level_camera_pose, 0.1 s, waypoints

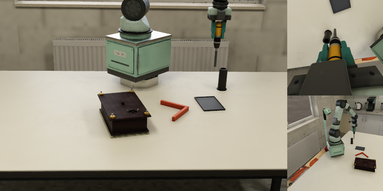R 338 430 1791, 1 100 0, -100 0 -3, 30. Camera 710, 1 38 93, 100 -2 0
R584607698501600500400500497030

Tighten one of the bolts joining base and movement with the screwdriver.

R574607687500600500400500497000
